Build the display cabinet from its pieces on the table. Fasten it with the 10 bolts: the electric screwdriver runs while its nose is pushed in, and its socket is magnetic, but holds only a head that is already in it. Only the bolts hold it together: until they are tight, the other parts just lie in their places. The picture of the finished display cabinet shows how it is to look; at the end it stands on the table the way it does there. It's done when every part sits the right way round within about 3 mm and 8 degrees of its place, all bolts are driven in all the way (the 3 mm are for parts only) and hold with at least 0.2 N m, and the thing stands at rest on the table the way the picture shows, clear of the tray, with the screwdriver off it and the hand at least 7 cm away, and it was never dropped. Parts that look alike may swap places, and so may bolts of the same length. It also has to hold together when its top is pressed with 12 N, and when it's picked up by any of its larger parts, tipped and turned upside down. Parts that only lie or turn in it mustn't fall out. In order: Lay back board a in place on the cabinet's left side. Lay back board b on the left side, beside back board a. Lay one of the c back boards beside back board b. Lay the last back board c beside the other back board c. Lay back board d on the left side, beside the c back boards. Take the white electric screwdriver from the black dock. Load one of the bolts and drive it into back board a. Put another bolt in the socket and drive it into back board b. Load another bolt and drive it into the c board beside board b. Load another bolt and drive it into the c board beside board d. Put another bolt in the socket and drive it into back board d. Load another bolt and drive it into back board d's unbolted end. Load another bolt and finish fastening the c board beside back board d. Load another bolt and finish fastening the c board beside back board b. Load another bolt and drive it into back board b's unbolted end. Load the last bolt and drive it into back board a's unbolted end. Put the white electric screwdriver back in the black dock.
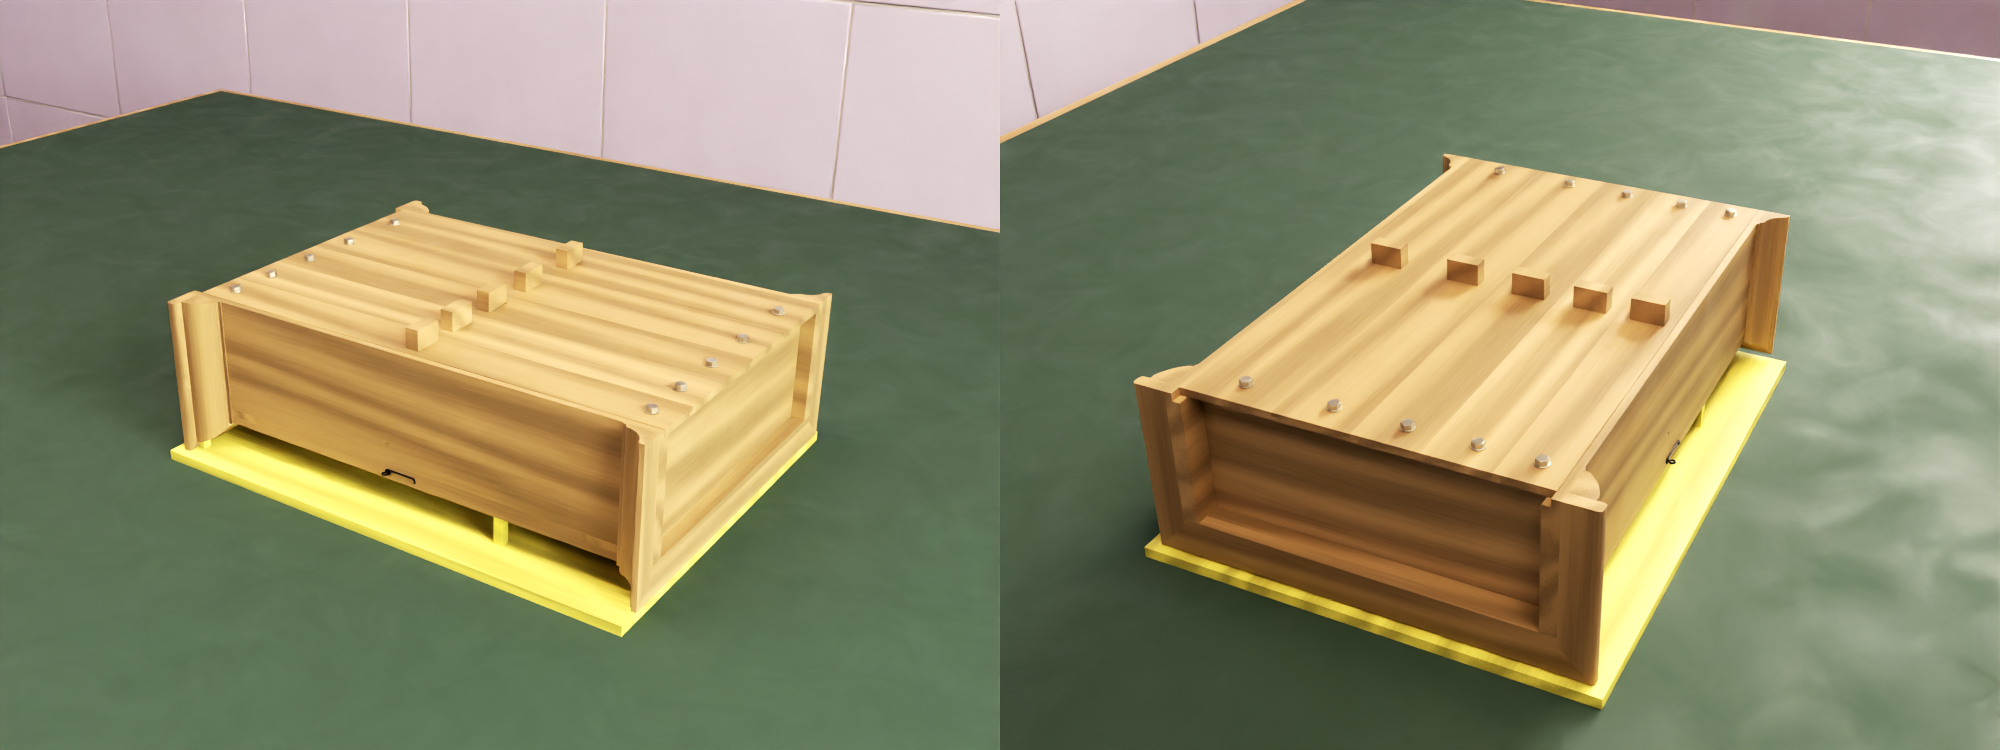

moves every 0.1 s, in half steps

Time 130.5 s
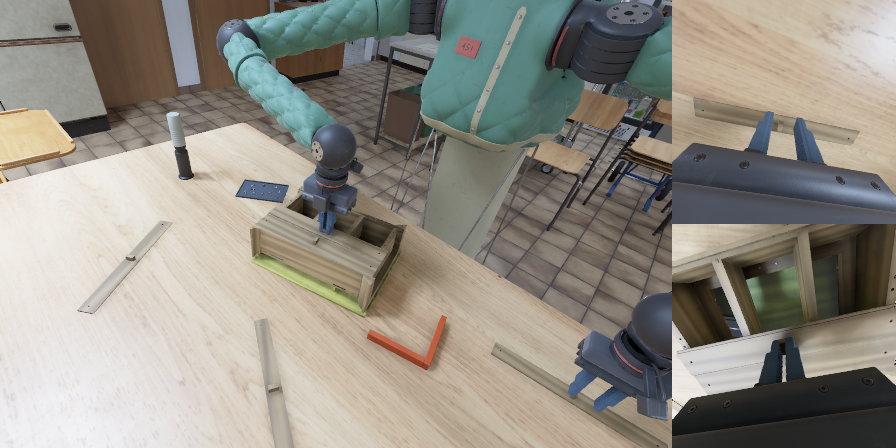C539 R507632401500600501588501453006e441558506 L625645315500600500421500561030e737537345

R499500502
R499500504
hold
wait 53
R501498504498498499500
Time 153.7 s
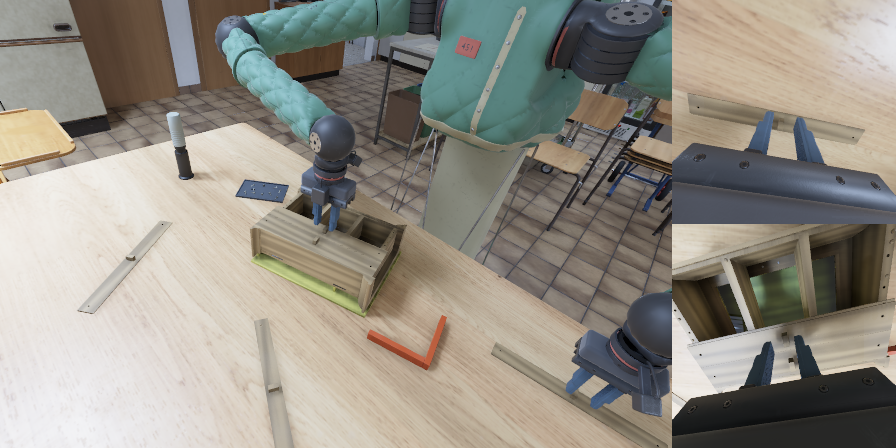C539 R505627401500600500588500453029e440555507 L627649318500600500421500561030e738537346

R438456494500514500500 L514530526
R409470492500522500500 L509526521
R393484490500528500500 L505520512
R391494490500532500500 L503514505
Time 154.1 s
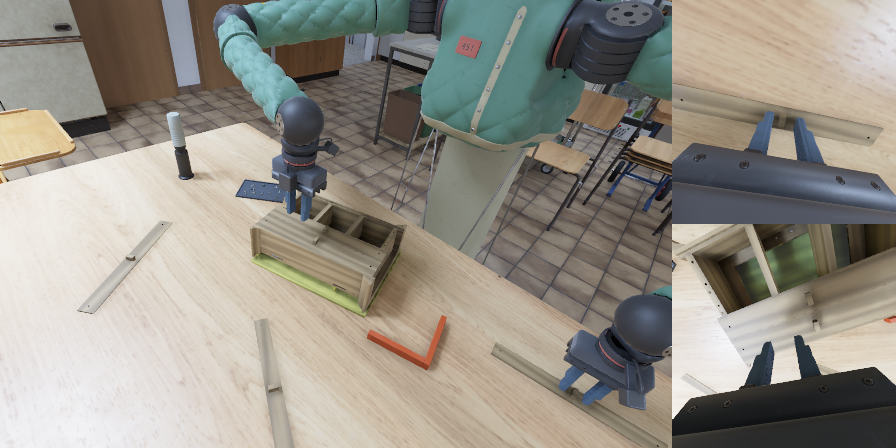C539 R490620399500600500582500442029e438550514 L629655322500600500421500561030e738538346

R395498491500534500500
R394500493499538502500 L501498502500500500470
R396504493499540502500 L499496502
R394510493500540500500
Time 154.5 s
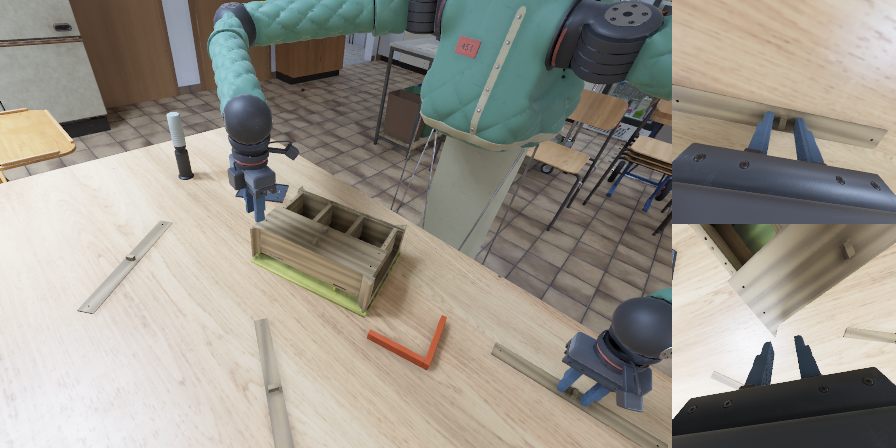C539 R465621397500600501560500420029e437550518 L629656322500600500421500561026e738539346

R396518493500542500500
R401522492499542502500
R399524490499540502500e505508483
R397524489499540502500
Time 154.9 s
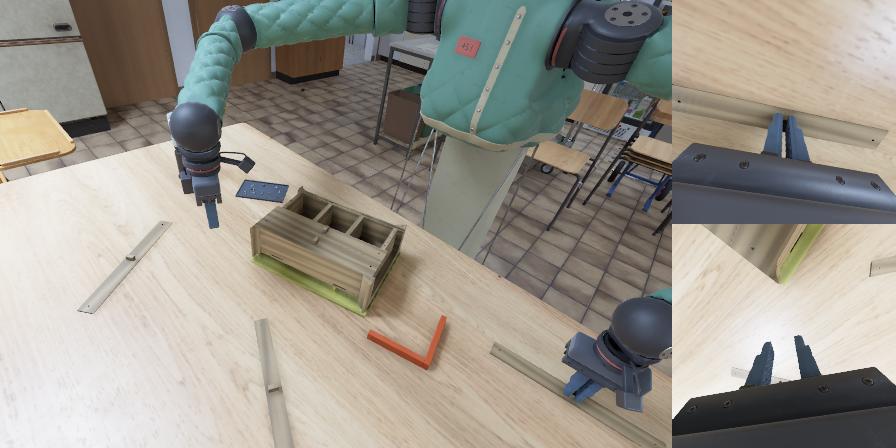C539 R442626395501600501532501405029e437551519 L629656322500600500421500561007e737539346

R394524493499540502500
R400528496498538501500 L501496502
R405532493498534501500
R411536491499530502500
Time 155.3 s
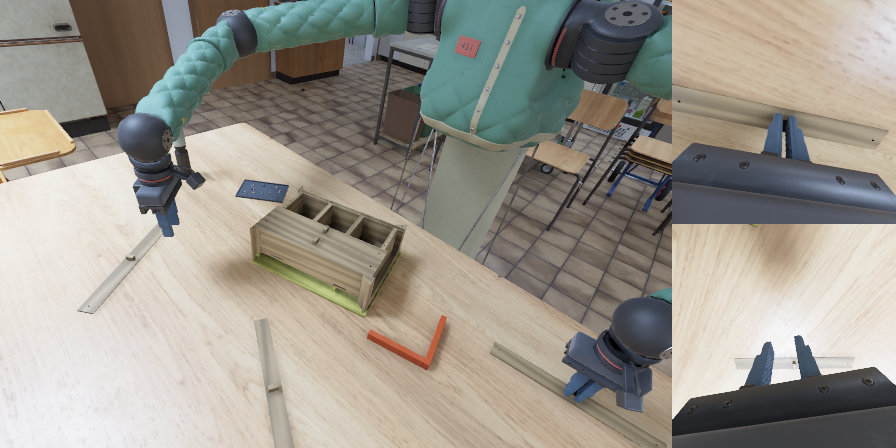C539 R422632393501600500506500400029e439554515 L629656322500600500421500561007e738539346

R418534491499526502500
R426530491499520502500
R442528491499514502500
R462526494499510502500
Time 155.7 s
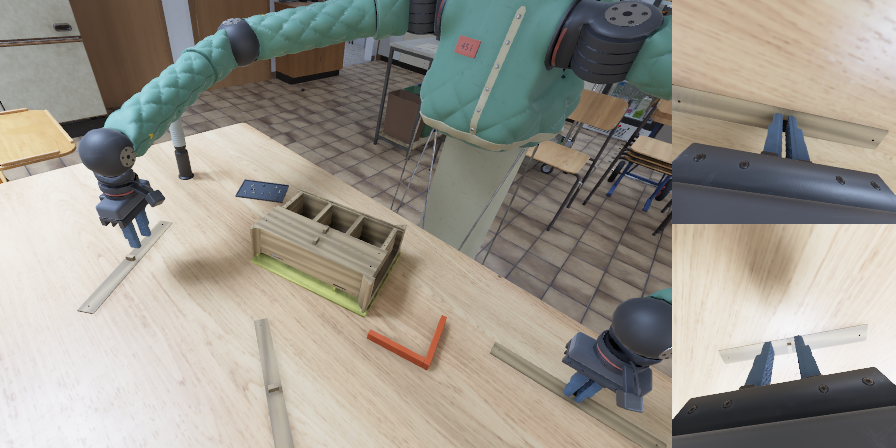C539 R404641390501600501487501401029e441558507 L629656322500600500421500561007e738539346

R482524499
R493518502
R499510502
hold
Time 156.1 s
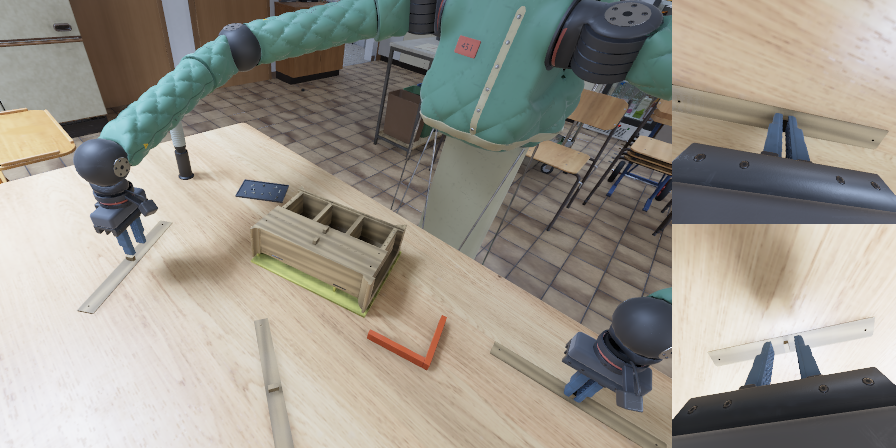C539 R401645390500600501485501401029e442560505 L629656322500600500421500561007e738539346

hold
hold
hold
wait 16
L499490502
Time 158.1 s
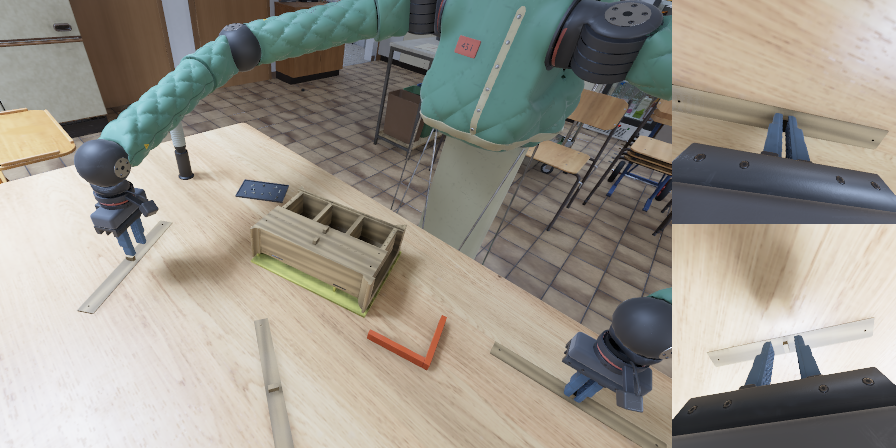C539 R401645390500600501485501401029e442560505 L629656322500600500421500561007e738539346

L501480504
L498464506
L494446509
L483434518
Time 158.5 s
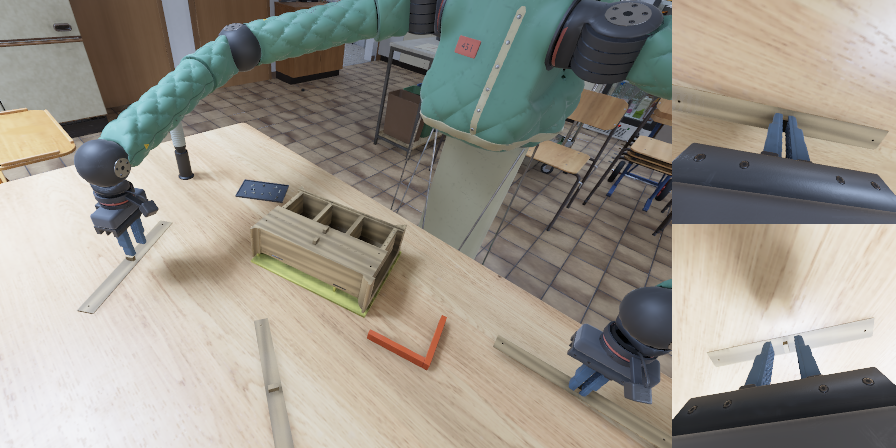C539 R401645390500600501485501401029e442560505 L629649322500600500421500561007e740536347

L467430531500498500500
L447438544
L434452555500498500500
L426466561e439520457
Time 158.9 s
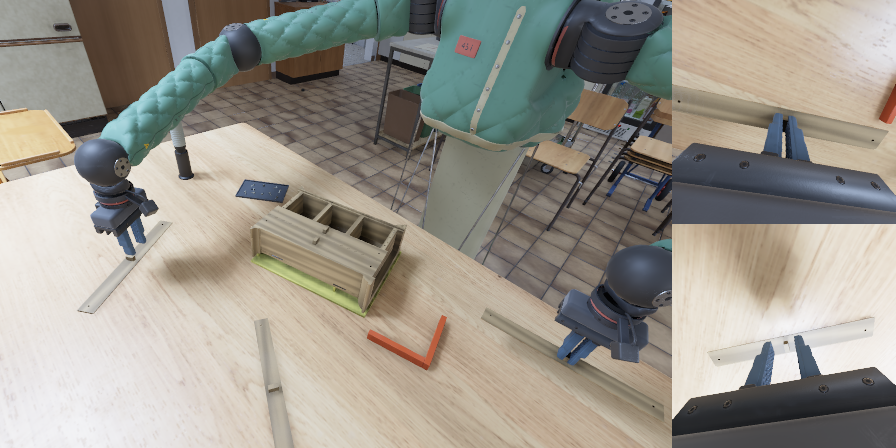C539 R401645390500600501485501401029e442560505 L618636331500600499420500560007e737537345

Re505504481 L419472563500496500500
L412468566
L414472560500496500500
L414476560
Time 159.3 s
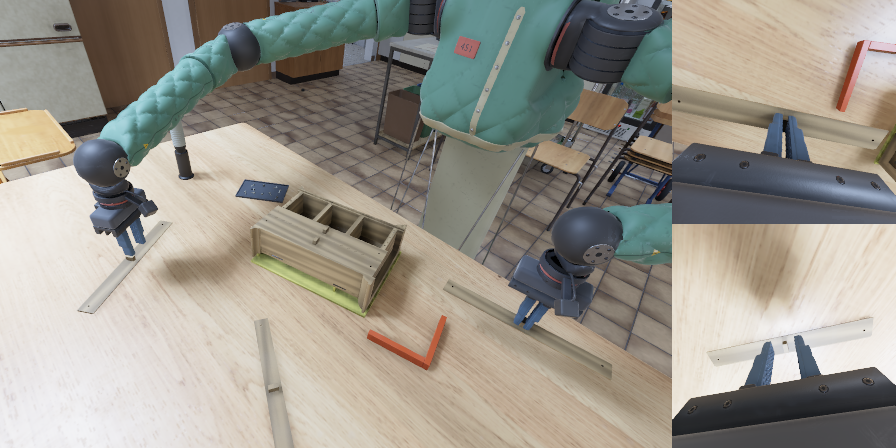C539 R401645390500600501485501401029e442559505 L600631344500600500418500558007e722541335

R501496502 L414470560500496500500
L415470562500496500500
L416472567500496500500
L416476569500496500500
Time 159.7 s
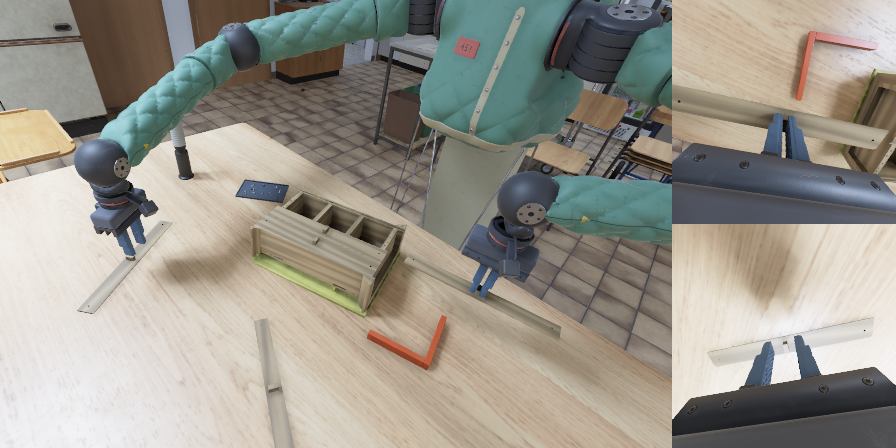C539 R401645390500600501485501401029e442559505 L583626356500600500417500556007e701546327

L419484565500496500500
L420488561500496500500
L418488559502496501500
L418486559500496500500
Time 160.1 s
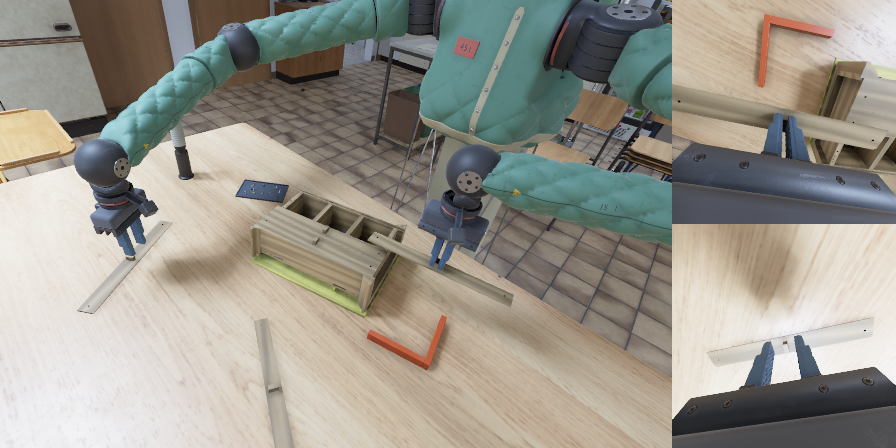C539 R401645390500600501485501401029e442559505 L563623371500600500415500553007e678552322

L417484565499496502500
L417486563499496502500e379516497
L418490561
L417492563500498500500
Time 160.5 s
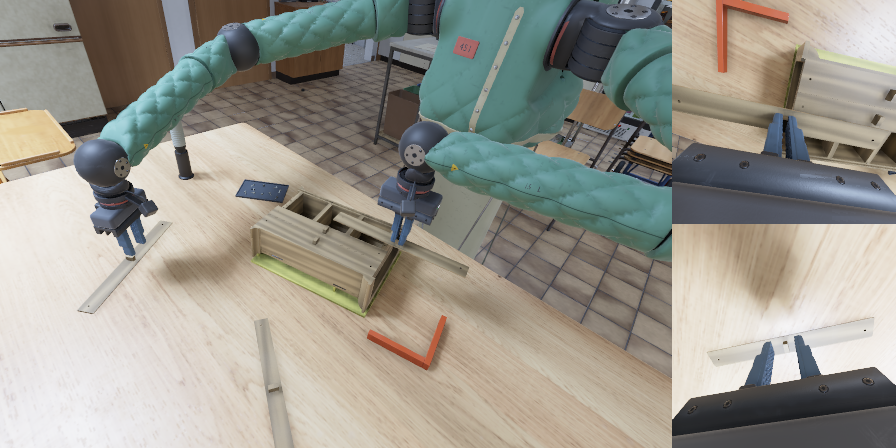C539 R401645390500600501485501401029e442559506 L544621384500600500414500550007e652556321

L417494565500496500500
L417494563499496502500
L420496559
L425502555500498500500
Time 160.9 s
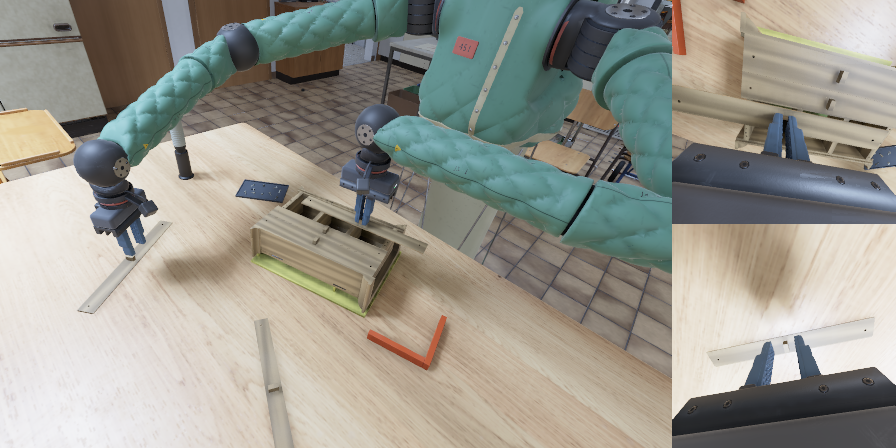C539 R401645390500600501485501401029e442559506 L525620398500600500413500548007e627560325

L433506550e410514528
L446512541499498502500
L461520529
L478524519
